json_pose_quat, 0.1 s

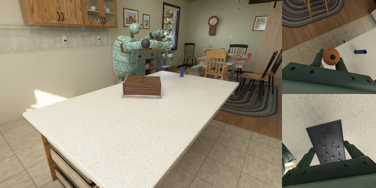R 568 -199 928, 0 0 -100, 82 -57 0, 96. L 526 272 1095, 46 21 -86, 42 -91 1, 35. Base. Camera 677 -1966 1240, -21 91 -35, 97 22 0
{"right": {"position": [0.568, -0.199, 0.928], "rotation": [0.002, 0.886, 0.464, 0.001], "gripper": 0.096}, "left": {"position": [0.526, 0.272, 1.095], "rotation": [0.053, -0.941, -0.211, -0.257], "gripper": 0.035}, "base": [0.000, 0.000, 0.000]}

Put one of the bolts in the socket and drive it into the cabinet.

{"right": {"position": [0.567, -0.200, 0.931], "rotation": [0.001, 0.886, 0.464, 0.002], "gripper": 0.080}, "left": {"position": [0.525, 0.270, 1.097], "rotation": [0.054, -0.941, -0.211, -0.258], "gripper": 0.000}, "base": [-0.006, -0.026, -0.090]}
